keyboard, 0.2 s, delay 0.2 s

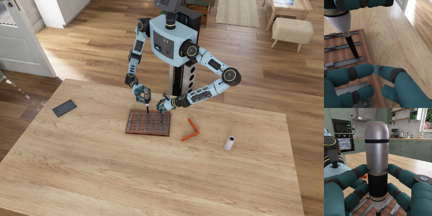R -105 985 891, 56 0 -83, -83 0 -56, 26, tips 18 -22 130, 19 20 130, -19 21 131, -19 -21 131. L -34 1087 916, -76 57 30, 37 0 93, 0, tips 1 -1 132, 19 -13 105, -19 -13 106, -19 13 106. Base. Camera 1166, 0 77 64, 100 1 0

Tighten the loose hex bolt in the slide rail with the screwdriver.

R> f2 s1 x15
